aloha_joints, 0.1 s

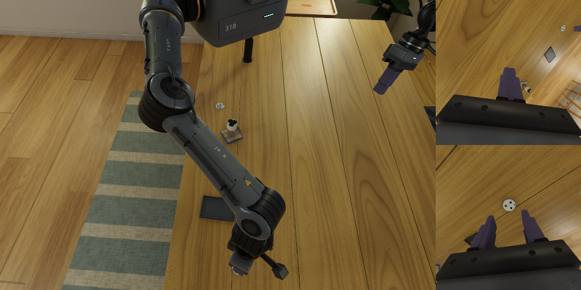R joints 89 27 -116 52 -68 15 -94, 622 -320 111, 0 0 -100, 54 -84 0, 50. L joints 114 65 -103 121 -68 21 -30, 439 226 331, 10 -40 -91, -4 -92 40, 0. Torso joints 744. Base. Camera 765 -474 918, -51 27 -81, 47 88 0
[1.989, 1.132, -1.795, 2.105, -1.194, 0.363, -0.520, 0.00, 1.558, 0.469, -2.031, 0.910, -1.192, 0.270, -1.649, 0.53, 0.744, 0.000, 0.000, 0.000]

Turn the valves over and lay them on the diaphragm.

[1.988, 1.132, -1.795, 2.105, -1.194, 0.363, -0.520, 0.00, 1.502, 0.463, -2.030, 0.885, -1.145, 0.248, -1.627, 0.52, 0.744, 0.000, 0.000, 0.000]
